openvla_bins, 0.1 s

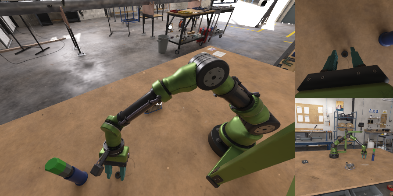R -121 297 432, -4 94 34, -99 -7 8, 42. Camera 550, 0 -71 -70

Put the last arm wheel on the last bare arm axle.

128 131 131 128 128 128 115
